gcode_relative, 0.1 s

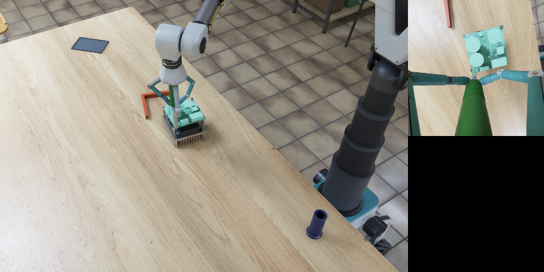R 594 -345 164, -5 -2 -100, -62 78 1, 21, tips 0 -19 165, 13 6 165, -17 7 166. Base. Camera 1096 591 1141, -38 -58 -72, -84 54 1

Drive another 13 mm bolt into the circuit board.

G91 G1 X0.0 Y0.0 Z0.0 A0.0 B0.0 C0.0 S6.3
